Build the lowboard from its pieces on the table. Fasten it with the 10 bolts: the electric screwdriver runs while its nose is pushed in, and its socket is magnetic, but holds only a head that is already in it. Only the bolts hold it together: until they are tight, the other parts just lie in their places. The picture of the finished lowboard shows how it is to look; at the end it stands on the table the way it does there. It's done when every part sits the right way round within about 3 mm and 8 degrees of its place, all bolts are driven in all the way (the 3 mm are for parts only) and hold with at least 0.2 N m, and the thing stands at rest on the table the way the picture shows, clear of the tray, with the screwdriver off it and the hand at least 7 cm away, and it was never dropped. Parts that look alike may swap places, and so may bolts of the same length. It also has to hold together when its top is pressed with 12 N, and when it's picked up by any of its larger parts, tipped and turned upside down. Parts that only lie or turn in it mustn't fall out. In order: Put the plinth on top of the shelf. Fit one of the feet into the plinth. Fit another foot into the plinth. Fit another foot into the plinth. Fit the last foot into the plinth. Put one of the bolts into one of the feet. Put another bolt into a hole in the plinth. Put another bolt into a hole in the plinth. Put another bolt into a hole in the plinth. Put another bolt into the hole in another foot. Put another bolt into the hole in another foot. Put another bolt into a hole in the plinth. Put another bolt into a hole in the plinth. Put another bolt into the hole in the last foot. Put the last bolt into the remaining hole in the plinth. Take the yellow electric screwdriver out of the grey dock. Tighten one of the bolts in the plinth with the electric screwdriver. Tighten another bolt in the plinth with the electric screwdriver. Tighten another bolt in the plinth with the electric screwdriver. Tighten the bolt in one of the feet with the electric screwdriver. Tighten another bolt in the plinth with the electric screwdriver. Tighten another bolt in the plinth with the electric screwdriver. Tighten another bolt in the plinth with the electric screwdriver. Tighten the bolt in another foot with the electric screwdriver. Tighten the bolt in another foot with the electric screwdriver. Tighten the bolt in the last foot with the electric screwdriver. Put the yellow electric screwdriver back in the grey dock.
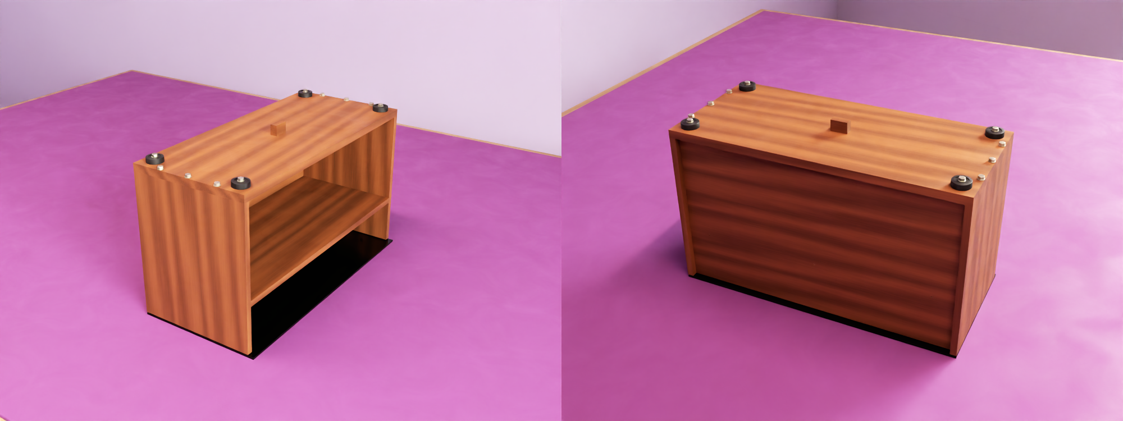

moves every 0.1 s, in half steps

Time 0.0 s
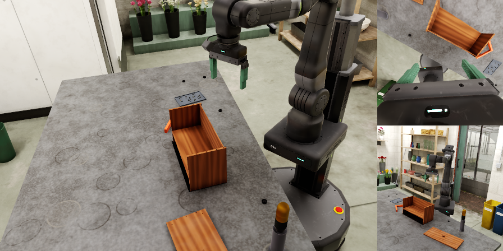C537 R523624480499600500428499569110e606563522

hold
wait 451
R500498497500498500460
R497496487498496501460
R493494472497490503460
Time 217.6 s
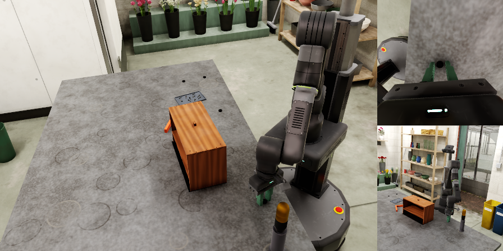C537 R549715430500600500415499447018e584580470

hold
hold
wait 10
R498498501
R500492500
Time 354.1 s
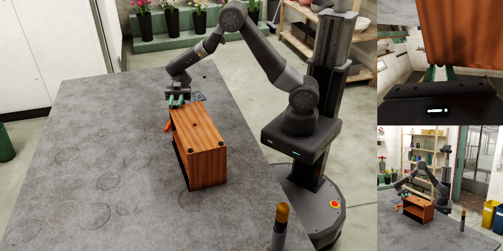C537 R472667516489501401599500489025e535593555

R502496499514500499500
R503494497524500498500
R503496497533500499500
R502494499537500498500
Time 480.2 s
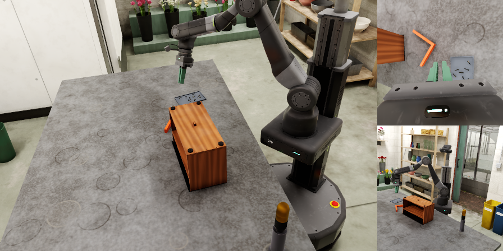C537 R476681591480592466458523588010e552582561

R507542546529450507500
R505542545529448504500
R507544543528448503500
R508542542525448503500
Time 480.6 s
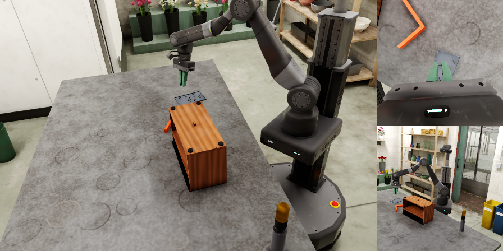C537 R477690601487597480427504568010e547586563

R510544541524446501500
R509542536523446497500
R508544532522446495500
R506544529519446495500
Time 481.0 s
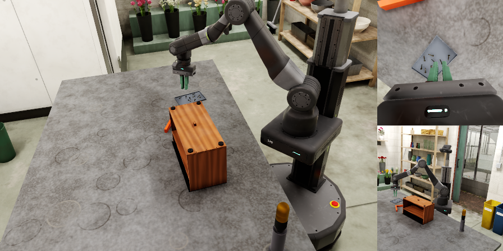C537 R478700609494600492406497534010e542590565

R506546526516450495500
R502542522513460494500
R504536512507478497500
R503526503504492499500
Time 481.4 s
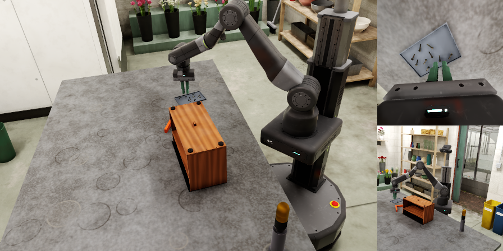C537 R479709613499600500400499505010e537595567

R504514499
hold
hold
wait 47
R499500498
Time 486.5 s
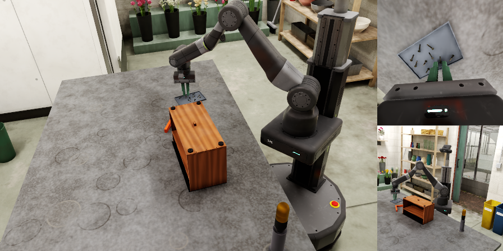C537 R479711613499600501400499505010e537596567

R499506498
R499512496
R500512497
R499510498
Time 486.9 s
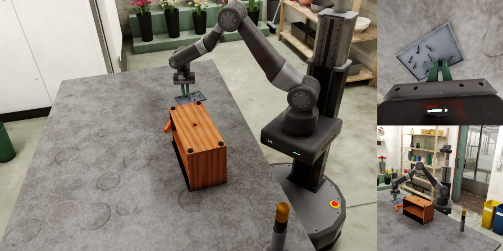C537 R479713613499600501400499505010e536597567

R500508500
R502506499
hold
R502502499500500500490
hold
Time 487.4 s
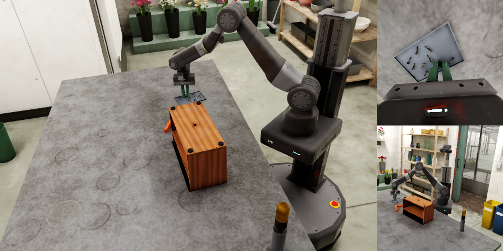C537 R478714613499600501400499505010e535597567

hold
hold
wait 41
R502500499
R502492499
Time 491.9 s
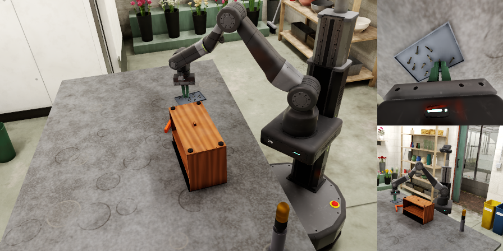C537 R479714613500600501400500505006e535597567

R503482500
R503476500
R502476499
R499478493
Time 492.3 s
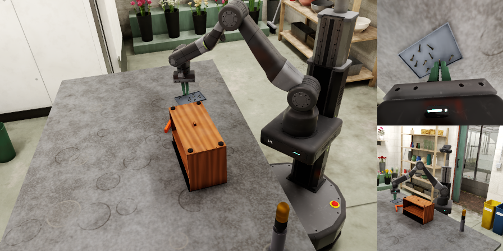C537 R479710613499600501400499505006e537595567

R501476486503498497500
R507460474507496497500
R510440461511496494500
R514426447514494491500
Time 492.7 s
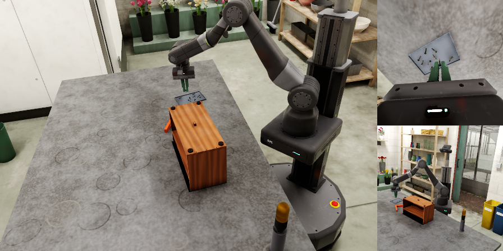C537 R480702608502600506400502503006e540590561

R516424438515494490500
R517428429516492492500
R516434425516490492500
R517438422518490491500
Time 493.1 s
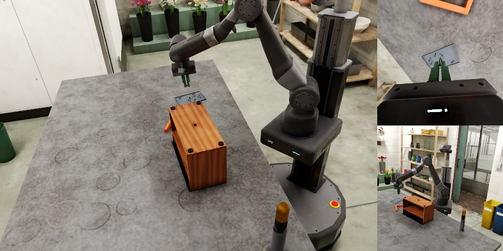C537 R483685592508598520400508496006e549581548

R517440419519490492500
R518440418519488495500
R520442417519486495500
R520446414520484496500
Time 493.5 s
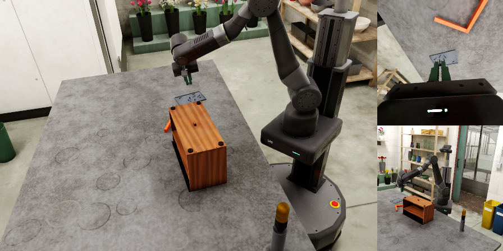C537 R487673574509593535402514489006e558574537

R518452411522484498500
R519458410522484498500
R517464406523482500500
R514466403523482502500
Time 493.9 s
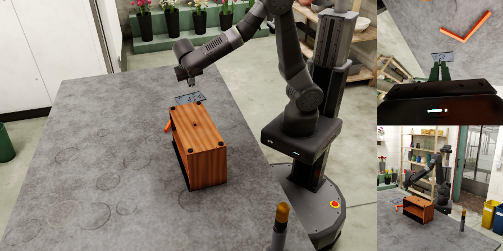C537 R490664554504586551404517479006e567570527

R511466403523482502500
R510468404522480505500
R510470407522478505500
R511472406522478508500
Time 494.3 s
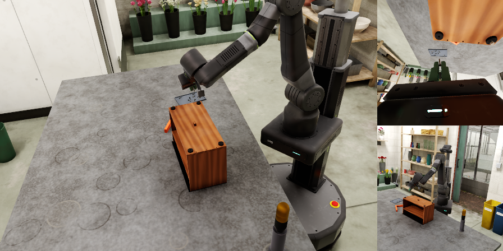C537 R492657533492576564407518467006e573569519

R511476403523480510500
R513478399523480512500
R516480396521478514500
R516482399521478514500
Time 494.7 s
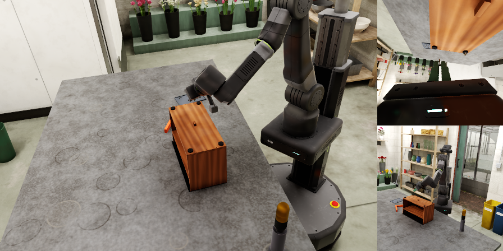C537 R495653511474563573412515456006e577570510

R513486402520480515500
R509492403519480518500
R510494402519480520500
R512498400519480520500
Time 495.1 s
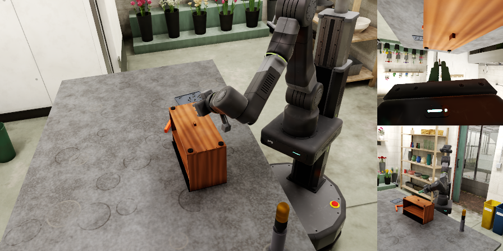C537 R497651490456547576417511445006e577573499

R513502399518482522500
R515508398516482523500
R515514398515482524500
R512518400515482524500
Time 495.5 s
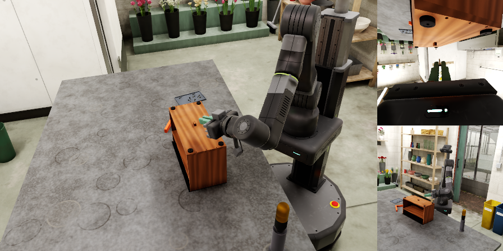C537 R500653468439529574424505435006e577579484

R510522404513484523500
R508528418509486521500
R508536437507488518500
R504534463506492511500
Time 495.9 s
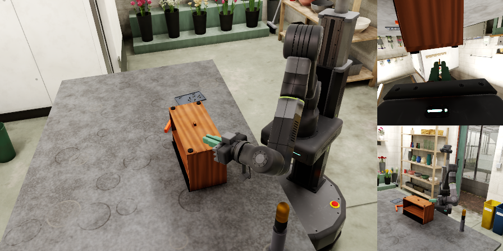C537 R502660451429515569430499429006e576589470

R500530487
R498516501
hold
hold
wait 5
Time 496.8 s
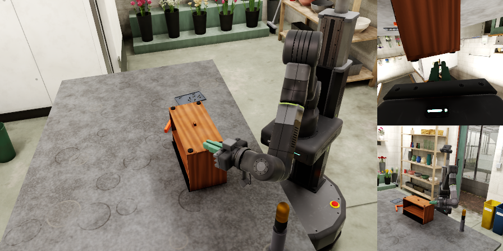C537 R502663450429514569430499428006e576592466

hold
R501500502
hold
hold
R500498503498500501500
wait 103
R501500502
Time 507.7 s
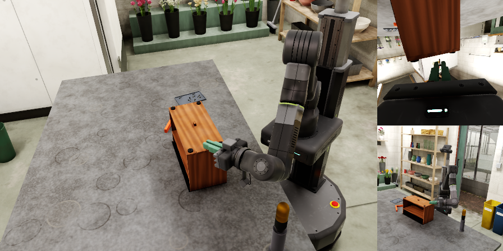C537 R502663450429514569430499428006e576592466

R500504503
R500508503
R498510504
R500510503
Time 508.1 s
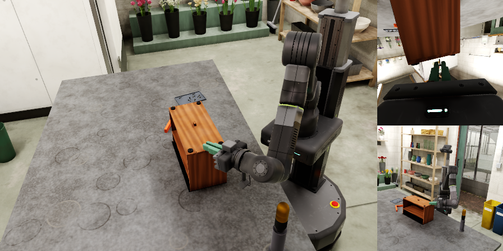C537 R502665450429514569430499428006e575593466

R500508503
R501506502
hold
hold
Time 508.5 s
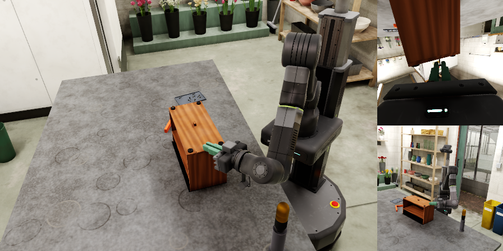C537 R502666450429513569430498428006e575593465

hold
hold
hold
hold
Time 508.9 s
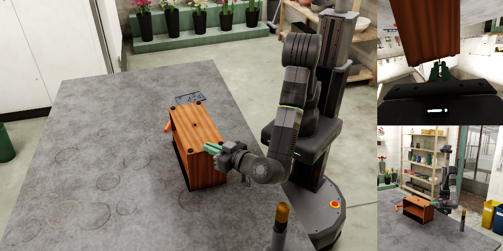C537 R502666450429513569430498428006e575594465

hold
hold
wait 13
R501504502
R501502502
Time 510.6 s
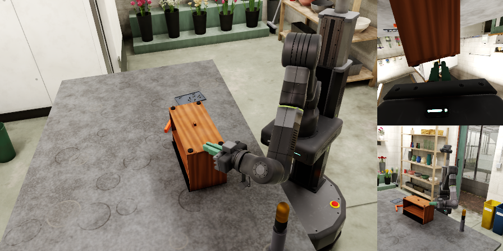C537 R502666450429513569430498428006e575594465

R503502503
R501502504
R502502506
hold
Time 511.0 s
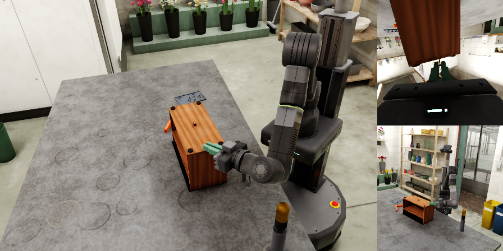C537 R502666451429513569430499428006e575593465

hold
R501500502
hold
R501500502
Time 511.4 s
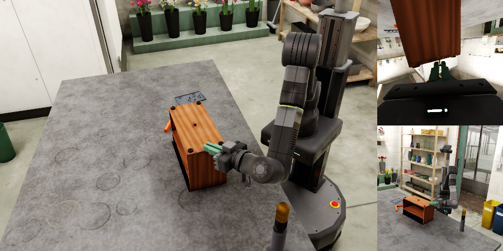C537 R502666451429514569430499428006e575593465

hold
hold
hold
hold
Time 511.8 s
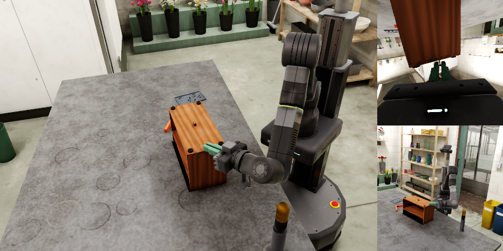C537 R502666451429514569430499428006e575593465

hold
hold
hold
hold
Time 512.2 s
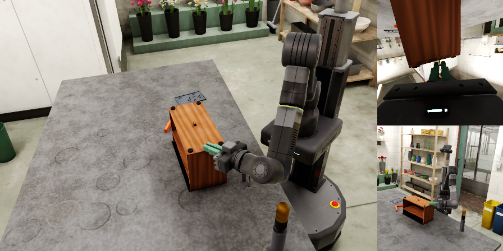C537 R502666451429514569430499428006e575593465

hold
hold
hold
hold
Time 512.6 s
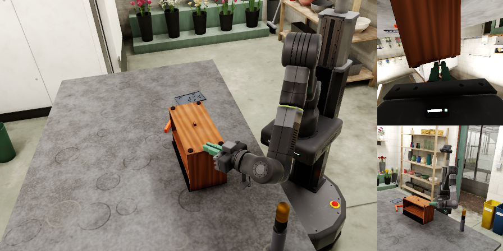C537 R502666451429514569430499428006e575593465

hold
hold
hold
hold
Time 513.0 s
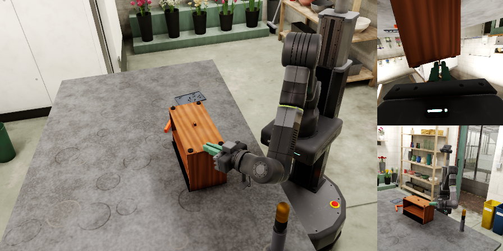C537 R502666451429514569430499428006e575593465

R501500502
R501502502
R503504503
R503504503
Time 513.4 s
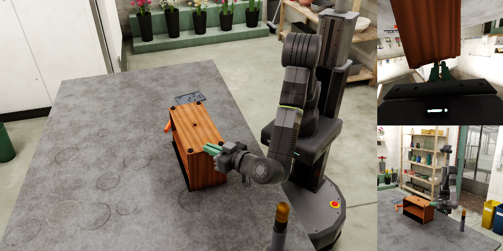C537 R502667451429514569430499428006e575594465

R503504503500500500515
R503502503500500500504
hold
hold
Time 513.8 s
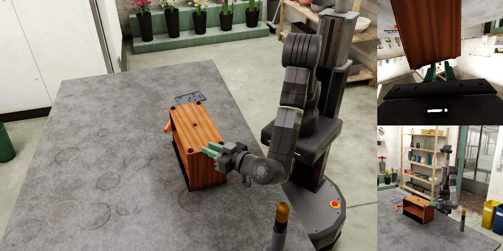C537 R502667451429513569431499428018e575594465

hold
hold
hold
hold
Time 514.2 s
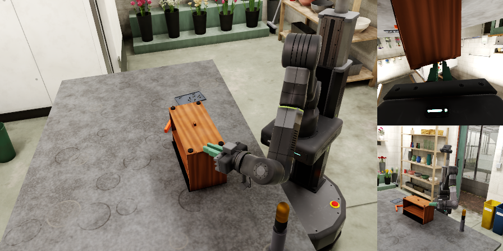C537 R502667451429513569431499428010e575594465

hold
hold
hold
hold
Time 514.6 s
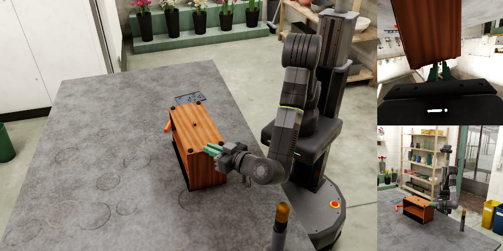C537 R502667451429513569431499428010e575594465

hold
hold
hold
hold
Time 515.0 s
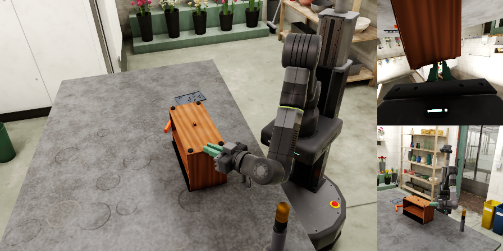C537 R502667451429513569431499428010e575594465

hold
hold
hold
hold
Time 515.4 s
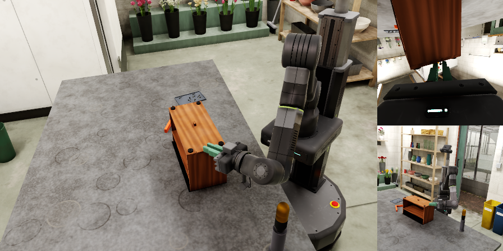C537 R502667451429513569431499428010e575594465

hold
hold
hold
hold
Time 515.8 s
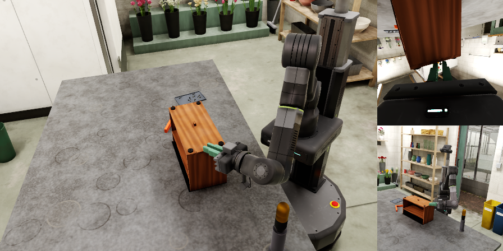C537 R502667451429513569431499428010e575594465

hold
hold
hold
hold
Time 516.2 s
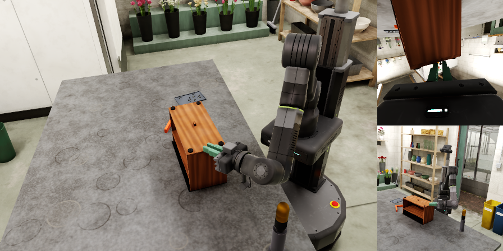C537 R502667451429513569431499428010e575594465

hold
hold
hold
hold
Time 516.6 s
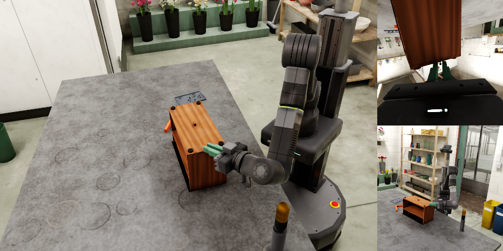C537 R502667451429513569431499428010e575594465

hold
hold
hold
hold
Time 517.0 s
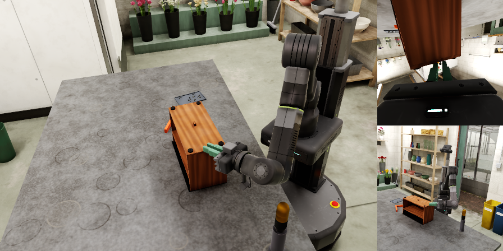C537 R502667451429513569431499428010e575594465

hold
hold
hold
hold
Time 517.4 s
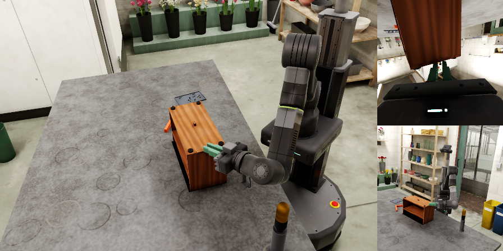C537 R502667451429513569431499428010e575594465

hold
hold
hold
hold
